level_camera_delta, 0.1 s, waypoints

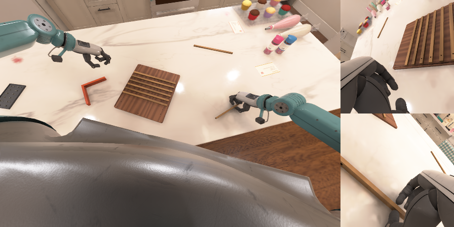R 342 552 254, 0 100 0, -51 0 86, 6, tips 17 32 107, 18 62 107, 6 43 74. L -346 457 441, 0 100 0, -91 0 -42, 10, tips 18 -29 106, 17 -65 108, 6 -44 74. Base. Head 15 69. Camera 548, 0 93 36, 100 0 0

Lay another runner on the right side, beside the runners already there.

R500499500500500499494t500505500i500496501m500500500 L501500499500501500501t500500500i500499500m500500500 B500500500
